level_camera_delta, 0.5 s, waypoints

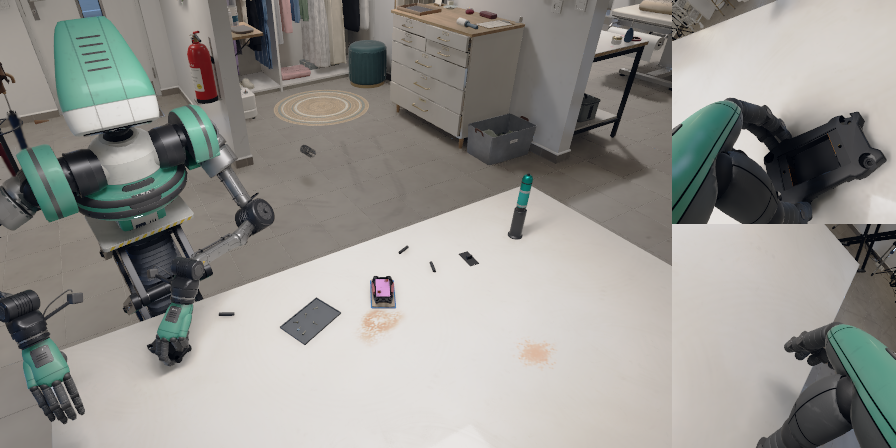R -614 876 633, 0 100 0, 61 0 -79, 96, tips 15 -12 123, 21 106 124, 4 106 125, -13 107 122, -28 104 102. L -452 961 819, 0 100 0, 31 0 95, 59, tips 15 -9 124, 24 -83 125, 6 -82 125, -10 -43 56, -22 -42 51. Base. Camera 1738, -2 58 82, 100 4 0

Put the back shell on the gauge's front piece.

R500500500t500500500i500500500m500500500r500500500l500500500 L520462509500490500485t502479498i499511499m500509498r500500500l501501501
